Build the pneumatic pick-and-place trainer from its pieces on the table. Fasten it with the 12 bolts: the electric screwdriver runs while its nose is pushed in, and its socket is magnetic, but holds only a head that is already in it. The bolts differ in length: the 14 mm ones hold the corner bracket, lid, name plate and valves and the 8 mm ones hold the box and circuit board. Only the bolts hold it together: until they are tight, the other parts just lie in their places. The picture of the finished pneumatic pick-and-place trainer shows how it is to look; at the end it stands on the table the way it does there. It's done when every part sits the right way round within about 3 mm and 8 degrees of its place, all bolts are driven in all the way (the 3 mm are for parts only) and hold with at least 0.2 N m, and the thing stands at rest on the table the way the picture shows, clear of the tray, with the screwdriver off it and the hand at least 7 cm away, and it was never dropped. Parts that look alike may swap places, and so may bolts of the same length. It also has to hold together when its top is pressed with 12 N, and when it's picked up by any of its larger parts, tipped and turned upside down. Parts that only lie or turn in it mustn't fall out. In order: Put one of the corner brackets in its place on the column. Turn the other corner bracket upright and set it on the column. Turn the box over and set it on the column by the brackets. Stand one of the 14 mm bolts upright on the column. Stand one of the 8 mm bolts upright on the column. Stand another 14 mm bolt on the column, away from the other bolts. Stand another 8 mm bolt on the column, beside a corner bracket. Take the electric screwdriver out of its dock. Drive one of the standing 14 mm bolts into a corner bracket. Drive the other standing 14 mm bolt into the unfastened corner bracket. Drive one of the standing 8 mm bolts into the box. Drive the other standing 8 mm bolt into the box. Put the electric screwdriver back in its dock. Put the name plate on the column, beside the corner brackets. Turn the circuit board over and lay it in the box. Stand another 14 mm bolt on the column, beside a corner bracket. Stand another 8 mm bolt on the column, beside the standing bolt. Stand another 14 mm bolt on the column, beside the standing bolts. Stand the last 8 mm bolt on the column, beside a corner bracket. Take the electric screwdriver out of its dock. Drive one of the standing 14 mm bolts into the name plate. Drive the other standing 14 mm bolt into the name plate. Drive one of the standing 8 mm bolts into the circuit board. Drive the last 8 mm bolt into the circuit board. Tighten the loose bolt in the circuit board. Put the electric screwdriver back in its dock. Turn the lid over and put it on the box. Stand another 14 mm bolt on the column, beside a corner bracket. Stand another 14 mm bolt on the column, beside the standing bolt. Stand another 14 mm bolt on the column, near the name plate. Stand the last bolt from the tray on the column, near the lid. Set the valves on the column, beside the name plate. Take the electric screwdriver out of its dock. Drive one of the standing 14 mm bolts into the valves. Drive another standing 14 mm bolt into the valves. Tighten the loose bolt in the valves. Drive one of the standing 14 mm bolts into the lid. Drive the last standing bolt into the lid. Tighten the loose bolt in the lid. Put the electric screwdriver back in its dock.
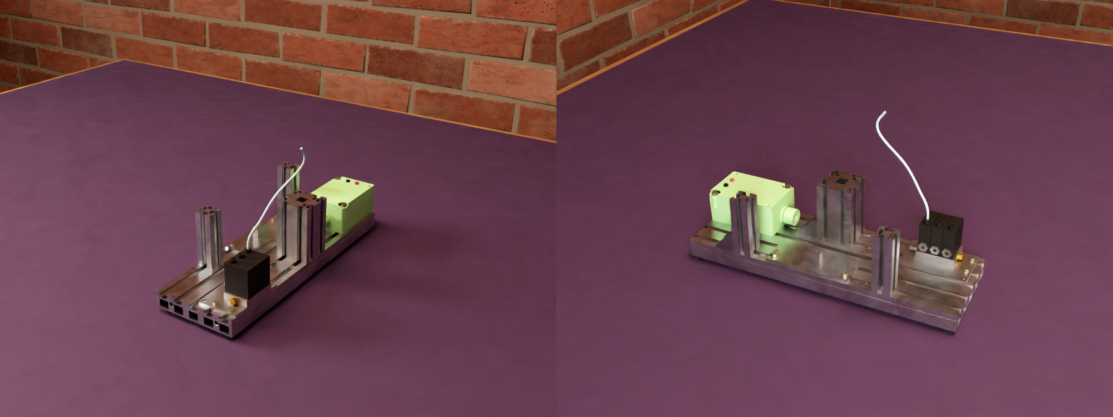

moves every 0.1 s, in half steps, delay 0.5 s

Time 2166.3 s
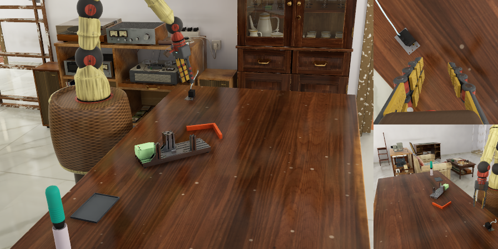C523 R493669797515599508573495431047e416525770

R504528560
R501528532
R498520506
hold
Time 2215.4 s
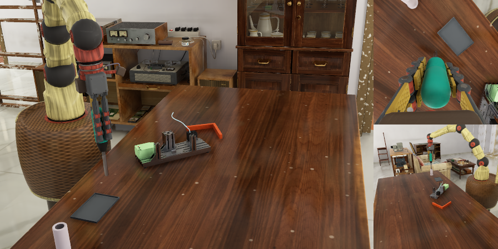C523 R437629548500600499445501584036e390536644

R562490599503456499500
R564494595503458499500
R565494594500458500500
R565496598500456500500
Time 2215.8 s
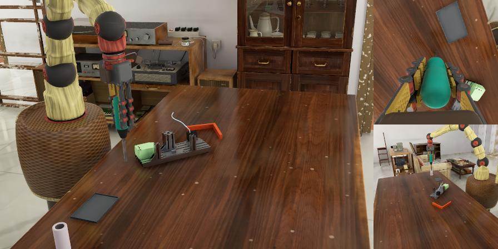C523 R449628568500600499422501562036e392530656

R564494600501456498500
R562492599503456499500
R560492595501456498500e524492525
R559494592500456500500
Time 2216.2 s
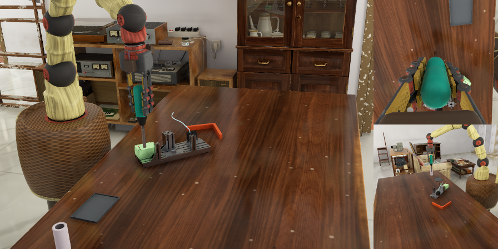C523 R463627588500600499406500535036e394528665

R556498592500458500500
R553504597502458501500
R554506596503458499500
R555508594501460498500
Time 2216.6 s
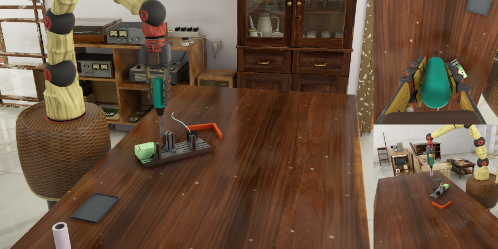C523 R478627611500600499400500500036e397526673

R555514584501474498500
R550518574
R533520548503498499500
R513520520
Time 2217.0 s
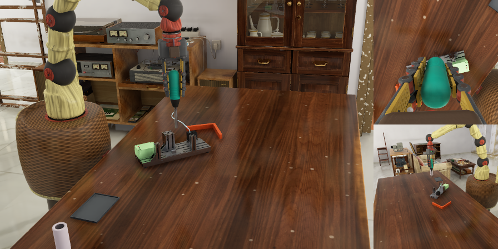C523 R490628631500600499405499470036e401525679

R499512502
R496502495
hold
hold
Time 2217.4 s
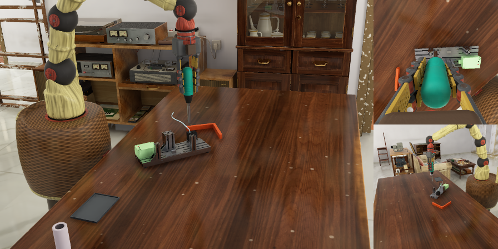C523 R499632645500600499409499459036e406527682

hold
hold
hold
hold
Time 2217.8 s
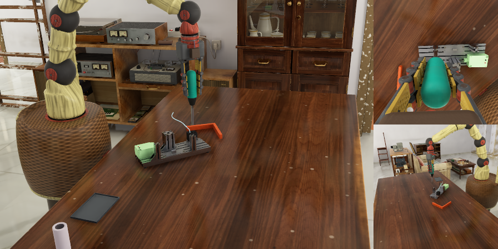C523 R500635646500600500409500459036e407528682

hold
hold
hold
hold
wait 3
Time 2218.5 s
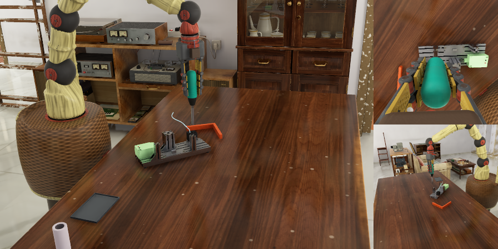C523 R500635646500600500409500459036e407528682

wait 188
R504504501498500506500
R513518502500500514500
R522532500502500523500
R524540497503500524500
R516538498502500516500
R504530501
R494514501
hold
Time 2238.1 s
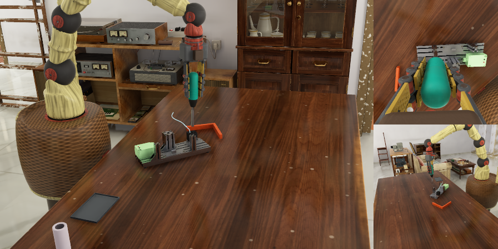C523 R503640646488599500410489459036e416532680

R498496499500500500500
hold
hold
hold
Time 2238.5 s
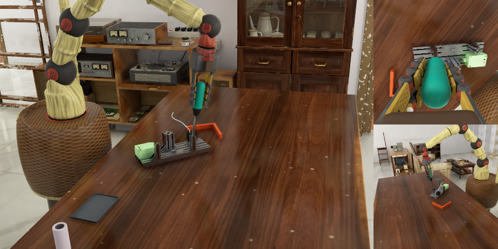C523 R505646646484599501410485459036e423537678

hold
hold
hold
hold
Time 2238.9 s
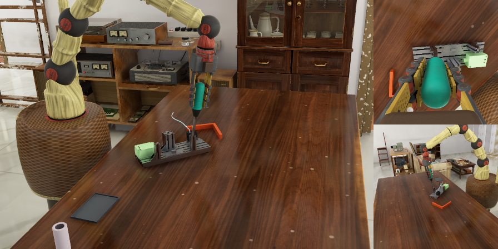C523 R505647646483599501410485459036e423538678

hold
hold
hold
hold
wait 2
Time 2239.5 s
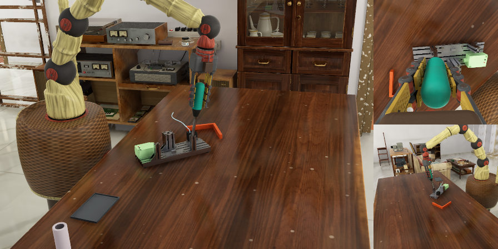C523 R505647646483599501410485459036e423538678

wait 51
R497496498
R498498499
hold
R499498502
R497498501
R497500501
R498494499
R498494499
hold
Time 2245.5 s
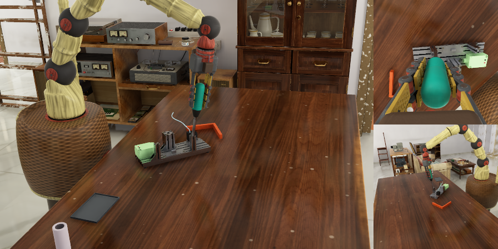C523 R505647646483599501410485459036e424538678

hold
hold
hold
hold
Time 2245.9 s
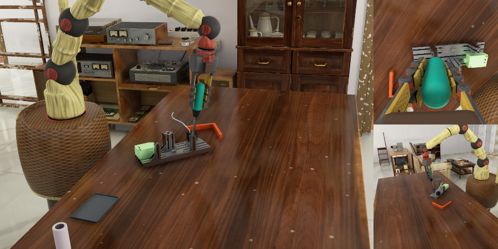C523 R506647646483599501410485459036e424538678

hold
hold
hold
hold
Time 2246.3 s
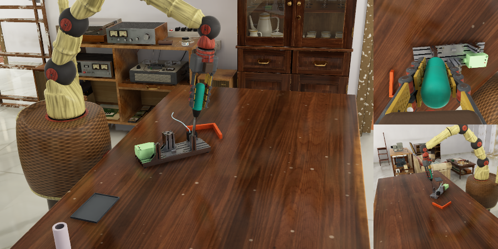C523 R505647646483599501410485459036e424538678

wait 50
R496496499
hold
R493498500
hold
R490498501501500496500
R483496501501500488500
R473494501499500480500
R467494502498500477500
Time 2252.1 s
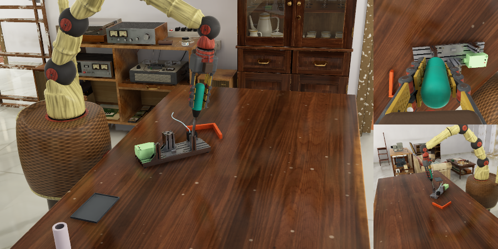C523 R505647646483599501410485459036e423538678

R470496502499494483500
R483498501501478491500
R496498499500466500500
R500498500501460503500
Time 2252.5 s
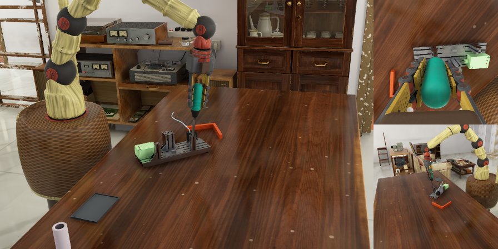C523 R501647647494600500409495459036e417534679

R497498501501458503500
R496498499500458500500
R494496501500460500500
R496496499500460500500
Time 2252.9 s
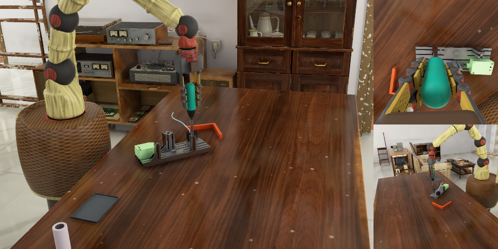C523 R499647647501600500417500444036e410530681

R497496501499460502500
R497496501501458503500
R497496501501458503500
R496498499502460501500
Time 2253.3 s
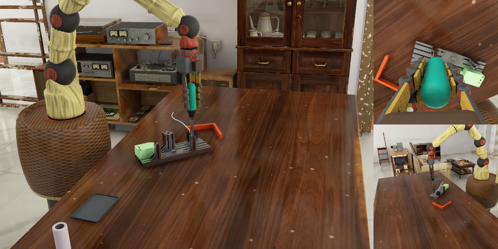C523 R499647647501600500434500425036e410530681

R496496499500460500500
R496496499500460500500
R498498499501460503500
R498498499501460503500
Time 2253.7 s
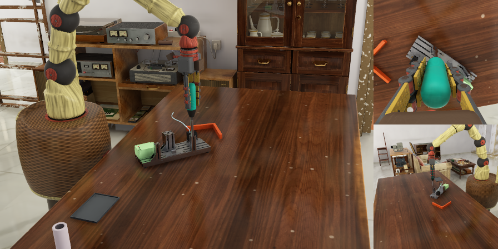C523 R499647648501600500463500407036e410530681

R497498501501460503500
R496496499500460500500
R496496499500458500500
R496496499500458500500
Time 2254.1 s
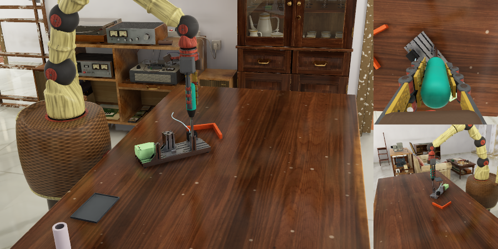C523 R498647648501600500487500401036e410530681

R497498501499466502500
R498496499499482502500
R498496499501494503500
hold
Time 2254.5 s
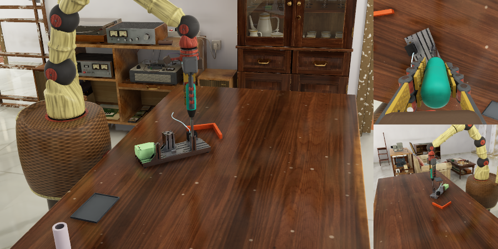C523 R498647648502600500520500402036e410530681

hold
hold
hold
Re508514498
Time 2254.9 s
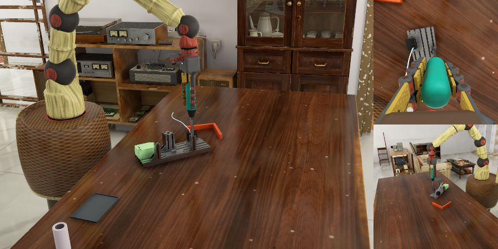C523 R498647648501600500532500405036e410530681

hold
hold
hold
hold
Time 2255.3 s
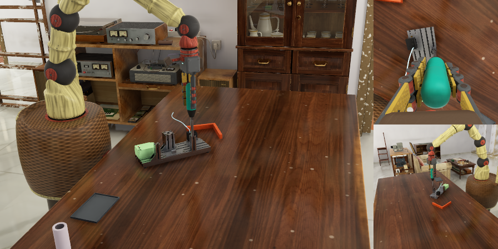C523 R498647648501600500532500405036e410530681

R497494501
R497482501
R497470501
R496460499
R497458501
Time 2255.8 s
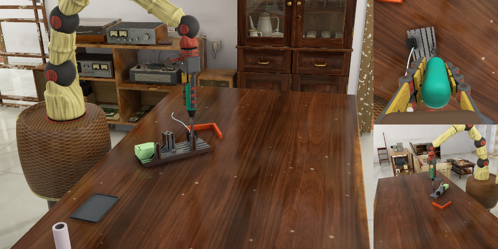C523 R498647648501600500532500405036e409531681

R499454502500504500500
R500448507500512500500
R498442513500534500500
R500438522500554500500
R504442534500566500500
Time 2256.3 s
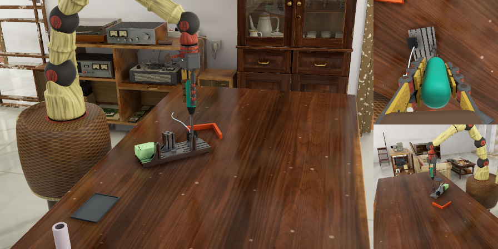C523 R497642648500600500532500405036e408530682

R511456545500568500500
R514482555500568500500
R514506559500568500500
R510528554501568498500
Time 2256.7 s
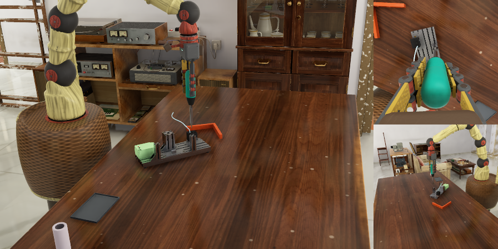C523 R498631651500600500510500401036e404528684

R507542548501568498500
R503554538501568498500
R503558528501568498500
R502560523501566498500
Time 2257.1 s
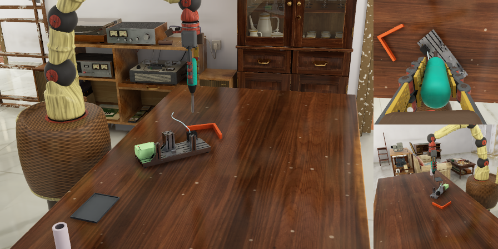C523 R501627661500600499462499407036e404527688

R501554520500556500500
R498544513500534500500
R496538509
R497532508
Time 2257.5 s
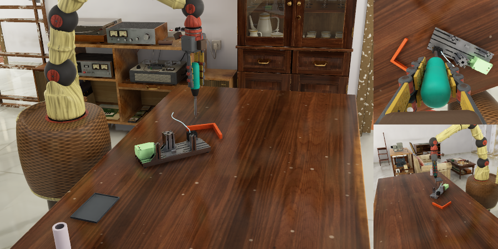C523 R503638669500600499423499436036e407529690

R498530506
R499530502
R497526498
R497512498
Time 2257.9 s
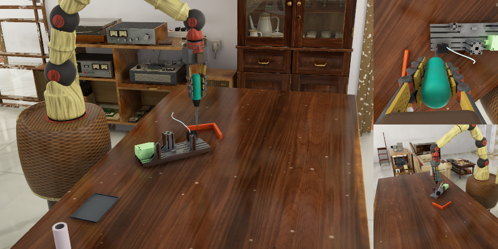C523 R504649672500600499409499459036e411531690

hold
hold
hold
hold
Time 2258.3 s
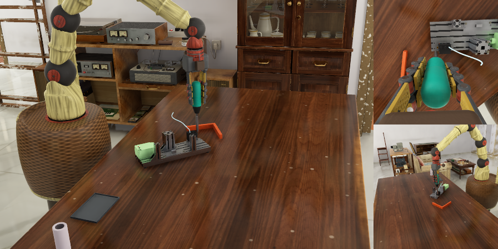C523 R504656673499600499409499458036e414533690

hold
hold
hold
hold
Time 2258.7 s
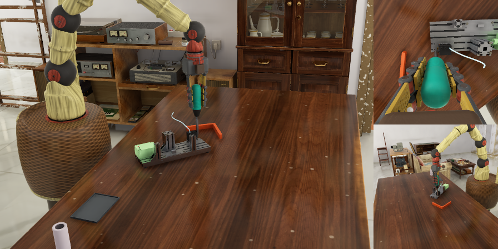C523 R504657673500600499409499458036e414533690

hold
hold
hold
hold
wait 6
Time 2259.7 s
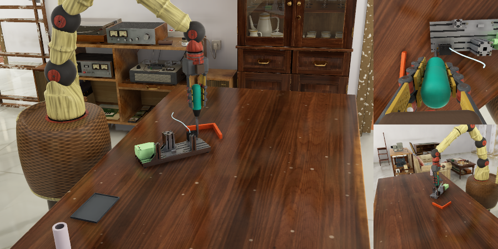C523 R504657673500600499409499458036e414533690

hold
hold
hold
hold
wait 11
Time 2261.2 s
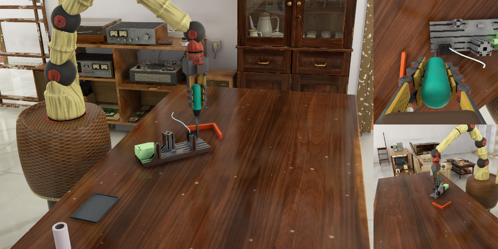C523 R504657673500600499409499458036e414533690

hold
hold
hold
hold
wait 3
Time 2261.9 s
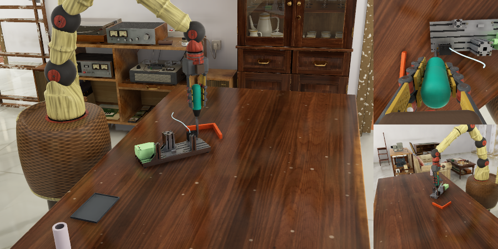C523 R504657673500600499409499458036e414533690

hold
hold
hold
hold
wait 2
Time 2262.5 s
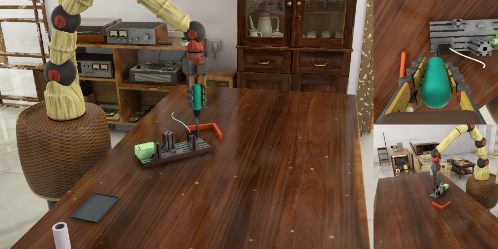C523 R504657673500600499409499458036e414533690

hold
hold
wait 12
R499494497
R504496498
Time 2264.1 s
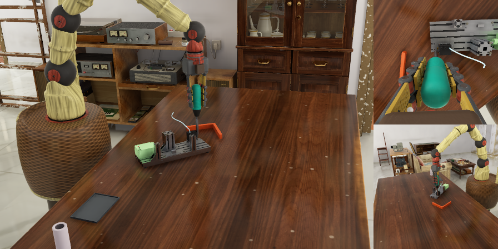C523 R504657673500600499409499458036e414533690

R506496499
hold
R498494499
hold
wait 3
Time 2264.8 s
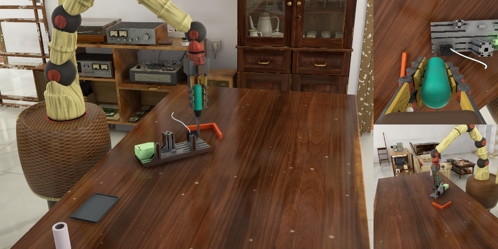C523 R505657673500600499409499458036e415534690

hold
hold
hold
hold
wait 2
